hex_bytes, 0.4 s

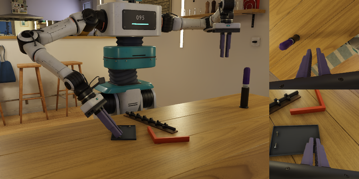R -65 359 902, 63 77 -12, -19 0 -98, 6. L 479 92 1345, 0 100 0, -100 0 -2, 15. Base. Camera 379, 0 20 98, 100 0 0

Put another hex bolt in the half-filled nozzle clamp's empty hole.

82B8077D07F77FA7F3FF9800800800800800800E1E800800800
